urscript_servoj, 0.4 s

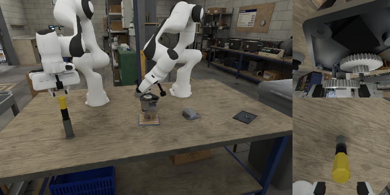R joints 19 -16 -36 144 -13 50 -28, 479 -490 1023, 0 0 -100, 34 -94 0, 46. L joints 20 9 20 131 41 54 56, 389 -31 961, -42 -39 -82, 68 -73 -1, 49. Camera 1310 -239 1325, -89 20 -40, 22 98 -1
servoj([0.3285, -0.2847, -0.6246, 2.5166, -0.2186, 0.8745, -0.4842]) # right
rq_move(110) # right
servoj([0.3573, 0.1544, 0.3561, 2.2790, 0.7210, 0.9338, 0.9697]) # left
rq_move(98) # left

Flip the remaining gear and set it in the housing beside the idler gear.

servoj([0.3600, 0.1771, 0.3575, 2.2834, 0.7260, 0.9090, 0.9561]) # left
rq_move(129) # left
